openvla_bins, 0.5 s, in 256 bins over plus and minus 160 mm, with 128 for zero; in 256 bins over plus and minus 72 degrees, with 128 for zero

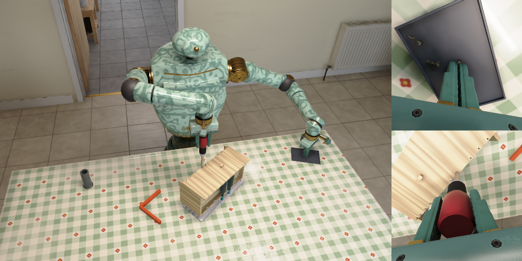R 30 56 1422, -1 76 65, -98 12 -15, 36. L 587 124 1822, -1 75 66, -70 47 -54, 1. Base. Camera 1318, 1 -74 -67

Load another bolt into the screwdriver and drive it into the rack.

128 128 128 128 128 128 0 128 128 128 128 128 128 1 128 128 128
